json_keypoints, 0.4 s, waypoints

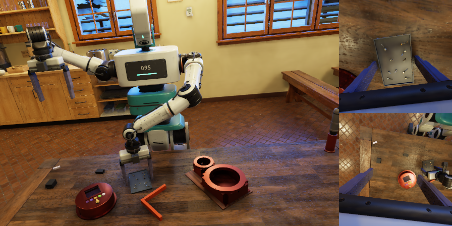R 345 -374 438, 0 0 -100, 0 100 0, 128. L 401 -67 12, 0 0 -100, -29 96 0, 109. Base. Camera 1257 175 718, -91 -7 -40, -3 99 -10
{"right": {"points": [345.1, -374.0, 558.1, 345.4, -447.6, 437.9, 344.7, -299.6, 438.4]}, "left": {"points": [400.2, -66.9, 132.1, 381.8, -5.3, 12.1, 419.7, -128.3, 12.1]}, "base": [0.0, 0.0, 0.000]}

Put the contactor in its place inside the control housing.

{"right": {"points": [345.1, -374.1, 558.3, 345.5, -447.7, 438.1, 344.7, -299.7, 438.6]}, "left": {"points": [400.3, -66.4, 193.0, 381.7, -4.8, 72.9, 419.8, -127.8, 73.0]}, "base": [-0.1, 0.0, 0.000]}
